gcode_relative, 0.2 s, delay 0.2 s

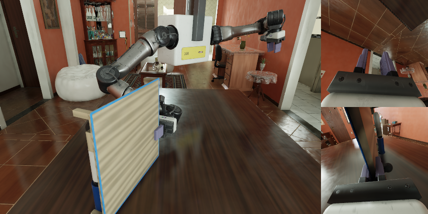R 450 -562 114, 48 -88 2, -88 -48 -1, 10. L 403 329 338, 8 25 -97, -96 29 0, 34. Base. Camera 934 -908 466, -73 56 -39, 61 79 1

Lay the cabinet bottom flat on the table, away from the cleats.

T1 G91 G1 X-2.2 Y3.0 Z0.8 A0.0 B0.0 C0.0 S0.0
